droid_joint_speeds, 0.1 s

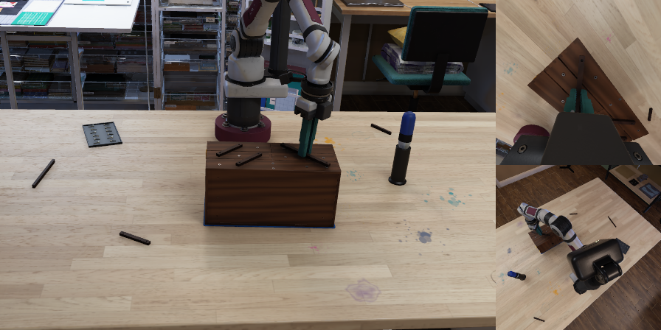R joints -15 36 81 -25 80 -49, 434 105 173, -6 -6 -100, 67 -75 0, 8. Camera 1669 -161 808, -87 9 -48, 8 100 4

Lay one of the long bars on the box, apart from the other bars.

[0.00, 0.02, 0.02, 0.02, -0.05, 0.02, 1.00]
